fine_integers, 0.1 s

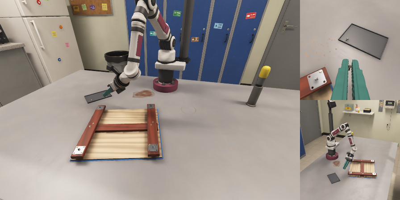R 311 -261 76, -17 -75 -63, -97 24 -3, 6. Camera 867 158 434, -81 -26 -52, -29 96 -2
31121,-26137,7623,14436,-18760,7183,604

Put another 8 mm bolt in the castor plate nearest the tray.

35137,-23088,7908,14823,-16085,9421,25
